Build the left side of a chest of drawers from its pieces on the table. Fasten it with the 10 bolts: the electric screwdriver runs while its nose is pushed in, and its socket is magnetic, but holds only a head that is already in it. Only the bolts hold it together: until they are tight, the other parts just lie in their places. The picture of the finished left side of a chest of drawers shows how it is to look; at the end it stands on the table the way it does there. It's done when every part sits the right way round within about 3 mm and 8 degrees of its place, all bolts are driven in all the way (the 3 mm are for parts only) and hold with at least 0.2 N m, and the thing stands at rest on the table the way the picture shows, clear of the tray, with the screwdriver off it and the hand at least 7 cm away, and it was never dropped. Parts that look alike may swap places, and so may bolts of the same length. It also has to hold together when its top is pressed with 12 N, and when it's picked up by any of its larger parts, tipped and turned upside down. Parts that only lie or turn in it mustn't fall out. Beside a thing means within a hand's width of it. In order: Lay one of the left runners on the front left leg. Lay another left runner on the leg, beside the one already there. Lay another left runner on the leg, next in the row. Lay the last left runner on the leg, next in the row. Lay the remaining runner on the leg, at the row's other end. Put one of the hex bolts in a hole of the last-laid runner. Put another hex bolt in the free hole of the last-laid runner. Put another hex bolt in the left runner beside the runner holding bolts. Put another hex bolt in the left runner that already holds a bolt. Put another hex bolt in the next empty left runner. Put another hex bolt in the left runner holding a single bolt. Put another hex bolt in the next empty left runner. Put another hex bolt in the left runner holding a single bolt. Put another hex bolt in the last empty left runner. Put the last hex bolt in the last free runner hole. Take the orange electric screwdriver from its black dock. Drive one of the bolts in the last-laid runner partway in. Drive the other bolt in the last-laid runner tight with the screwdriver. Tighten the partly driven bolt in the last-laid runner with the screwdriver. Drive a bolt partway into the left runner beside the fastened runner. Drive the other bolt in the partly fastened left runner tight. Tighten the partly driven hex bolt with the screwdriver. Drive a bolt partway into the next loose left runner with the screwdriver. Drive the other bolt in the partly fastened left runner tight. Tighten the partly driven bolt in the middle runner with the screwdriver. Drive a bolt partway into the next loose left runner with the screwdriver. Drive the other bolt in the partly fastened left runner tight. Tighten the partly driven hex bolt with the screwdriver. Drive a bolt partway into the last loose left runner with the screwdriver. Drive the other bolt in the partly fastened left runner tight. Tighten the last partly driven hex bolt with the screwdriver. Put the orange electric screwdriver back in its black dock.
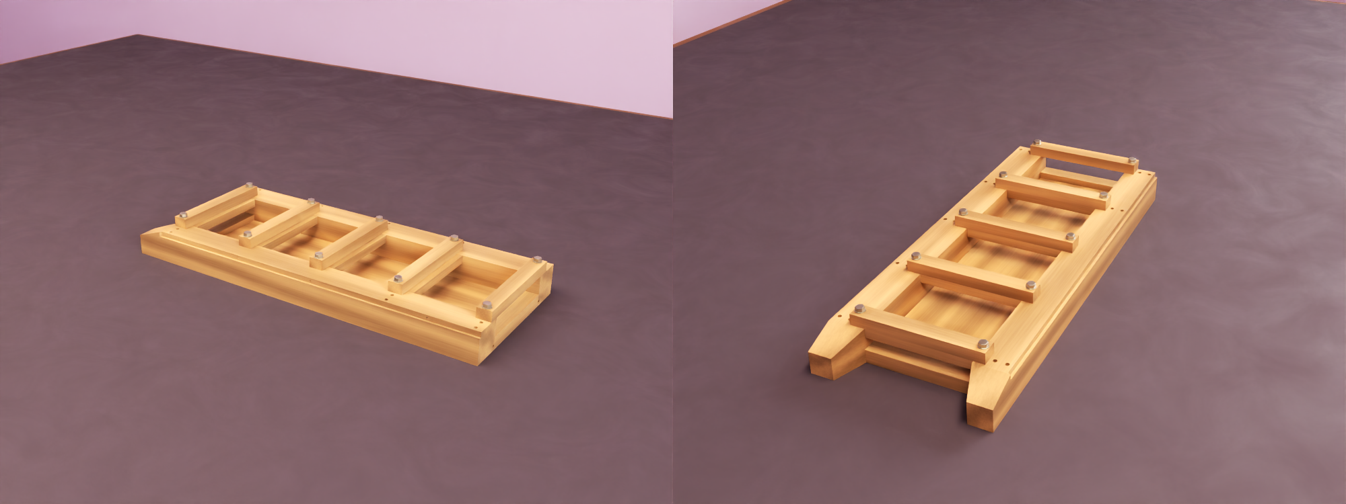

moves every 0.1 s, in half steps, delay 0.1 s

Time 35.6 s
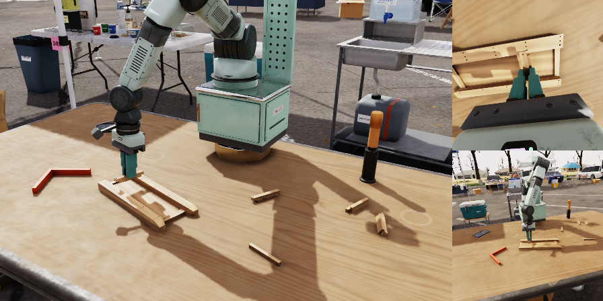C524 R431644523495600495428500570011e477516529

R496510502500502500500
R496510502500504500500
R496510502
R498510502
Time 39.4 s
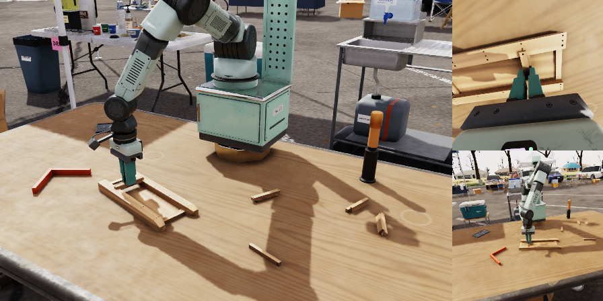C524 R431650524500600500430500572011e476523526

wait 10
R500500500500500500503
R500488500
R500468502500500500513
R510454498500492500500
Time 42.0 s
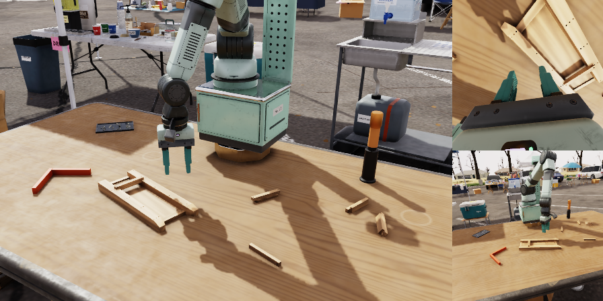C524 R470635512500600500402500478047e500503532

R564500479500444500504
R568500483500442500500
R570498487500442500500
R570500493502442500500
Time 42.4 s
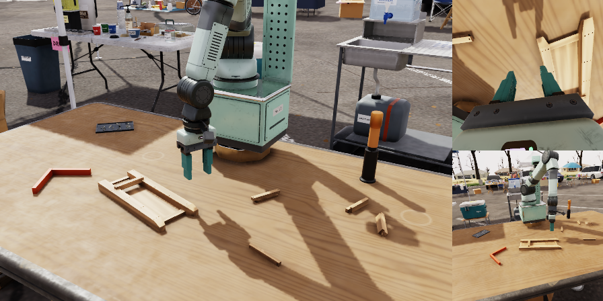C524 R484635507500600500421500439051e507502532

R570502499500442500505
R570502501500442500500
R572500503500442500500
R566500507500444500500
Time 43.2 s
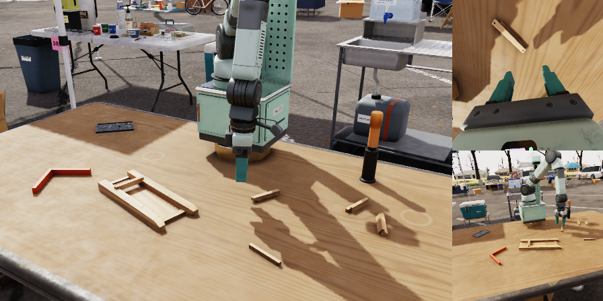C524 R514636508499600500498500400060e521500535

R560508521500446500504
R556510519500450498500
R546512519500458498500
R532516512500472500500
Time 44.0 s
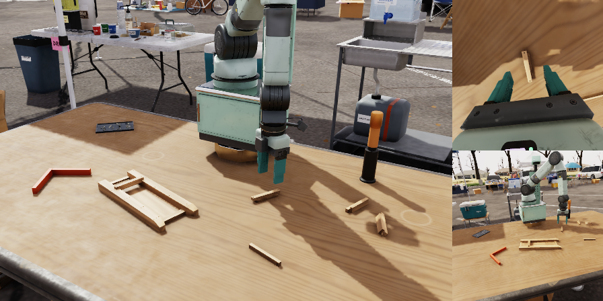C524 R532641515499600500552500414064e531503535

hold
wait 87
R498508498500500500487
R492522496
R488538496500502500478
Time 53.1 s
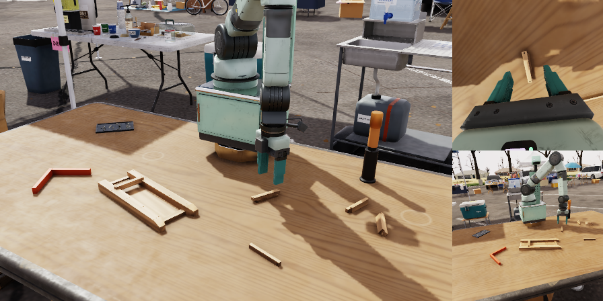C524 R532642515499600500552500414059e531504535

R486552496
R490552496500502500495
R494538498
R498524500500500500476
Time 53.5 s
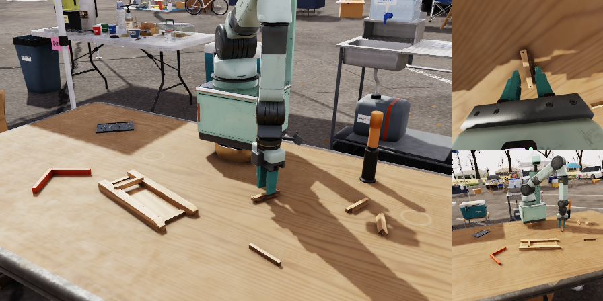C524 R529651514499600500550501414032e529512528

hold
R500502500
hold
hold
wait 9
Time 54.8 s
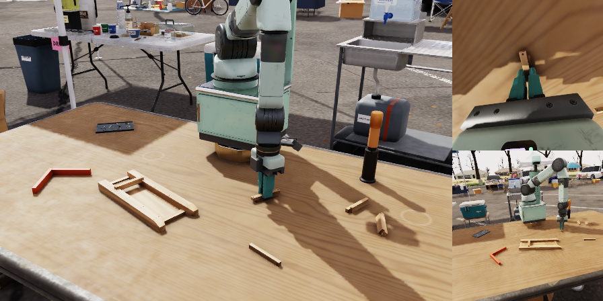C524 R529655514499600500550501414011e529515526

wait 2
R500490500
R502472498500502500500
R490454494500512500500
R472446490500528500500
R456452485500544498500
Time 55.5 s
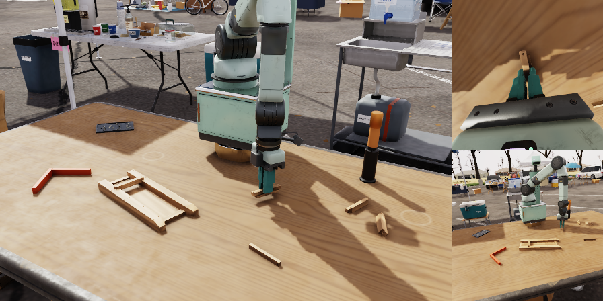C524 R529649513499600500547501412011e528510529

R450470481500552498500
R448480479502556498500
R448484479502558498500
R446486483500560500500
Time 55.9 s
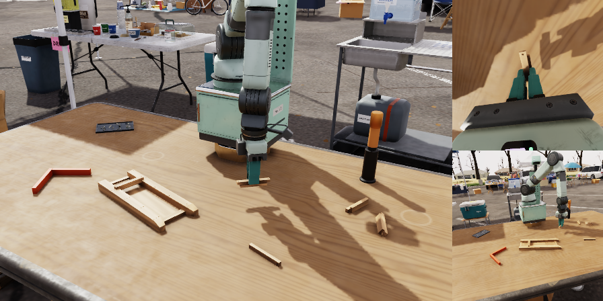C524 R519641510500600501512501401011e521504532

R448488487500558500500
R448490489500556500500
R446492489498556500500
R444492493498556498500
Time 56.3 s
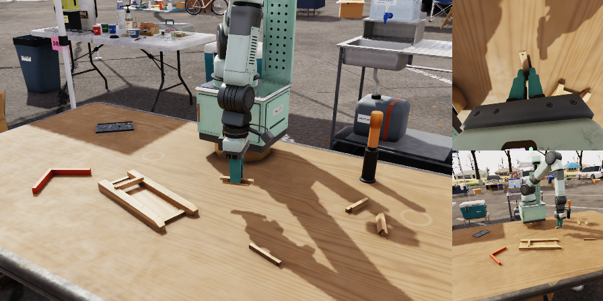C524 R507638506501600500468501405011e516503532

R440494497500558498500
R440496499500558500500
R440498503498558500500
R440498505498558500500
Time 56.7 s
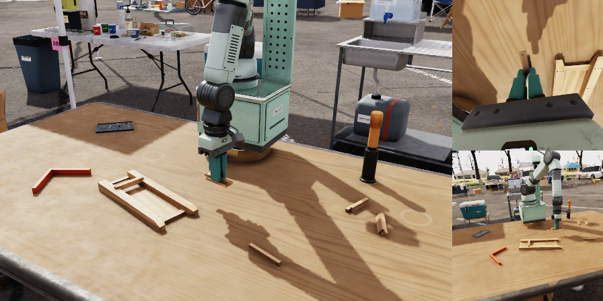C524 R494637506502600499431501428011e511503532

R438500505498558500500
R440502505498558500500
R438500509500558500500
R436500511500558500500
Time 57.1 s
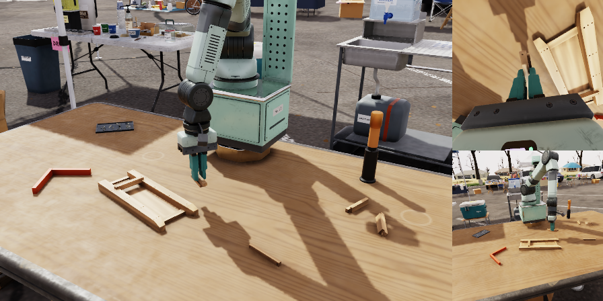C524 R481637507501600497407500464011e504504531

R436500511498556500500
R436500509498556500500
R432498507498558500500
R432500505498558500500
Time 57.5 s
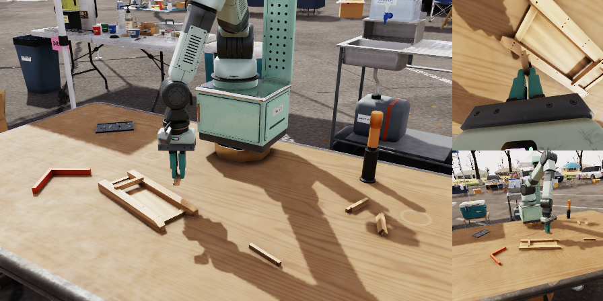C524 R467637509500600496400500507011e499506530

R432502505498558502500
R434504505500558502500
R436508505500556500500
R442520503498548500500
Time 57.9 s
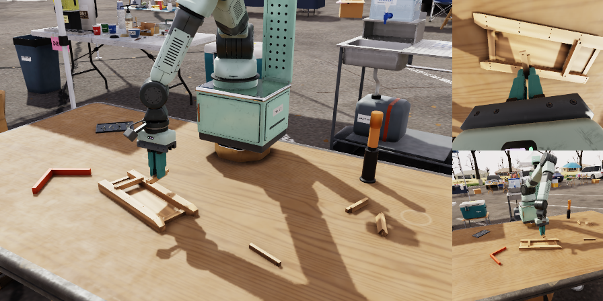C524 R453637510498600496413500549011e495510527

R458534503498534502500
R474538504500522502500
R490532502
R498522500
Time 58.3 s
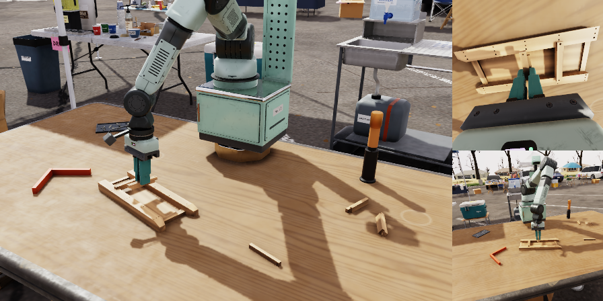C524 R443644511496600496430500571011e490517524

hold
R500502500500500500500
hold
hold
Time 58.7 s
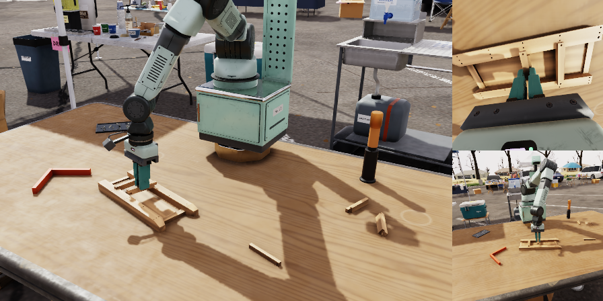C524 R443647511496600496430500572011e489519523

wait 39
R500504500
R498508500
R500508502
R502506502
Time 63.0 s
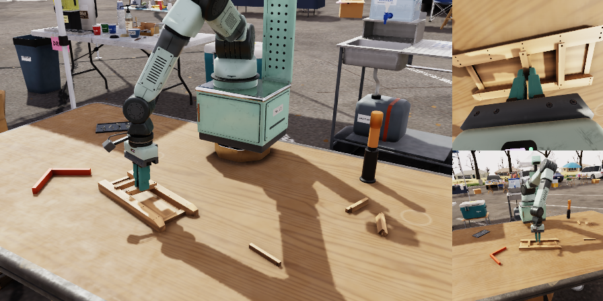C524 R442648511496600496430500572011e488520523

R502504502500502498500
R502504502502500498500
R502504502504500496500
R500506500506500494500
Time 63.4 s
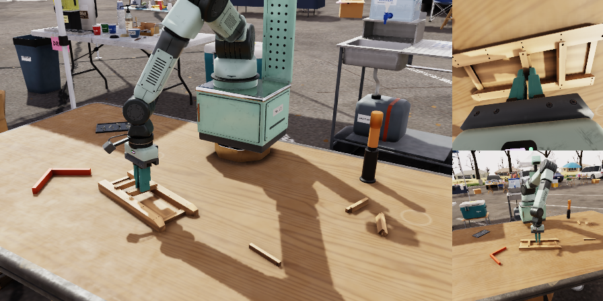C524 R443648512497600497430500572011e488521522

R500506500506500494500
R500506500504500496500
R500506500
R500506500
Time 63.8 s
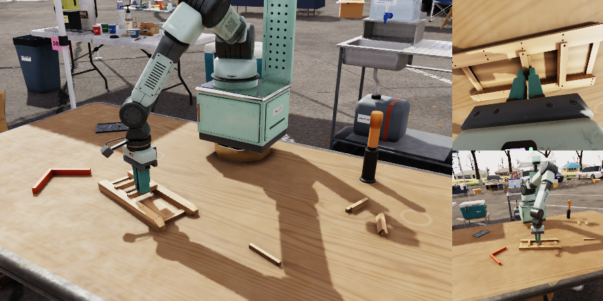C524 R443650512501600501431500572011e489524521

R500504500
R500500500
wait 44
R498500500
hold
hold
hold
hold
hold
hold
hold
hold
hold
hold
hold
hold
hold
hold
hold
hold
hold
hold
hold
hold
hold
hold
hold
hold
hold
hold
hold
hold
hold
hold
hold
hold
hold
hold
hold
hold
hold
hold
hold
hold
hold
hold
R500500500500500500511
hold
hold
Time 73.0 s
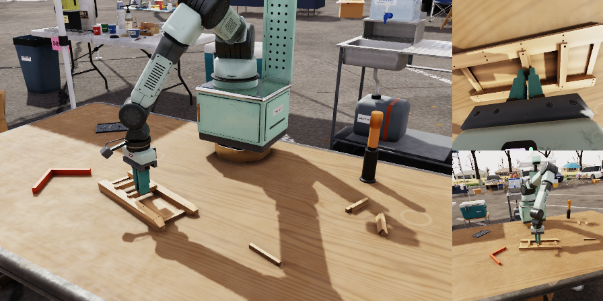C524 R443650512501600501431500572011e488525521

hold
hold
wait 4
Re494496504
hold
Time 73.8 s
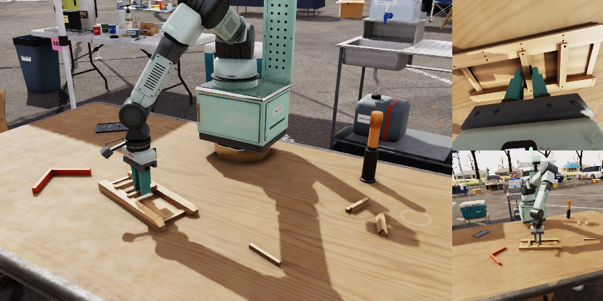C524 R443650512501600501431500572022e488525521

hold
hold
R500498500500500500503
R500484500
R500464500500500500513
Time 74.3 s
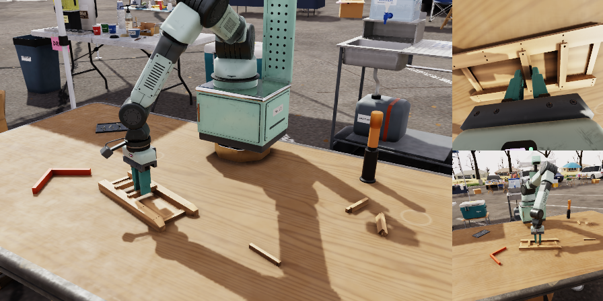C524 R443650512501600501431500572022e488524521

R516452498500488500500
R538446497500474500500
R564458491500460500503
R586476487500448500505
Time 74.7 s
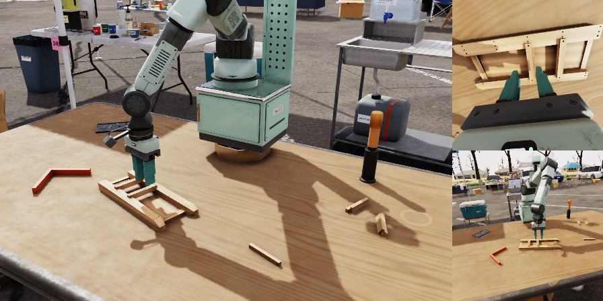C524 R447640511501600500424500565035e493516524

R598492485502442500500
R602496483502440500500
R596496485500440500500
R594494487500440500504
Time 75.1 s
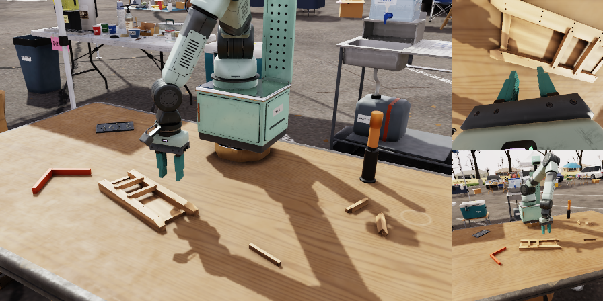C524 R467637508500600501404500529040e504509527

R592492485500442500500
R592494483500440498500
R590496487500440498500
R590498491500442500505
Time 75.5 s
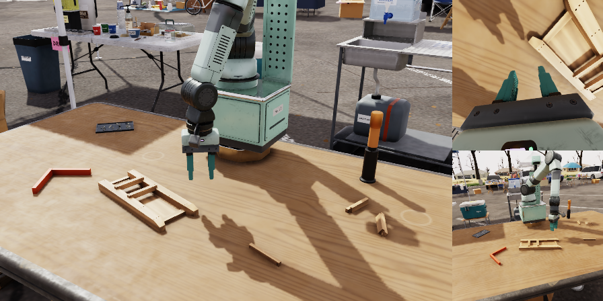C524 R487636505500600501401500484044e514505530

R588498491500442500500
R588498491500442500500
R592498491500442500500
R592498495500442500504
